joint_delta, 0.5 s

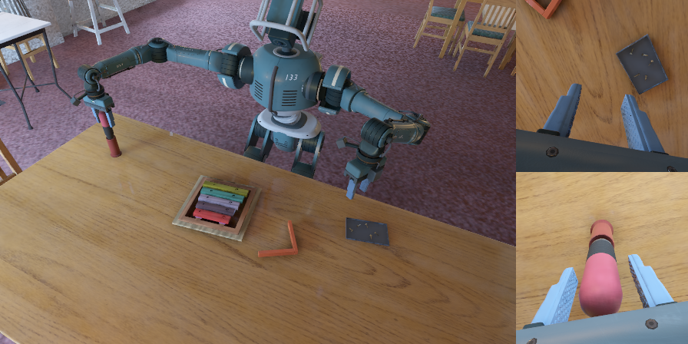R joints 118 75 -122 63 -81 89 -15, 425 -617 931, -1 1 -100, 0 -100 -1, 58. L joints 90 66 -67 91 90 -113 84, 451 410 1028, 0 -1 -100, -87 50 0, 46. Torso joints 334. Base. Camera 1203 427 1718, -67 -30 -67, -43 90 3

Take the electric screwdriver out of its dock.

R478503498504505474500500
